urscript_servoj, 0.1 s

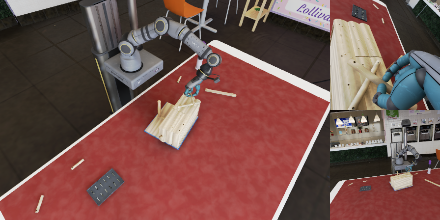R joints -31 50 -33 64 -10 89 136, 542 -1 187, 17 -13 -98, -58 -81 1, 1, tips 15 30 90, 15 49 91, 6 38 53. Torso joints 521. Base. Camera 887 -608 946, -40 46 -79, 74 67 1
servoj([-0.5471, 0.8727, -0.5794, 1.1137, -0.1688, 1.5546, 2.3730])
rq_move(253)
set_thumb([0.015, 0.030, 0.090])
set_index([0.015, 0.049, 0.091])
set_middle([0.006, 0.038, 0.053])
set_torso([0.521])
set_base([0.000, 0.000, 0.0000])

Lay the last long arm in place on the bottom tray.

servoj([-0.5475, 0.8742, -0.5789, 1.1115, -0.1685, 1.5561, 2.3737])
rq_move(255)
set_thumb([0.016, 0.034, 0.088])
set_index([0.016, 0.045, 0.089])
set_middle([0.006, 0.038, 0.054])
set_base([0.011, -0.055, -0.0017])
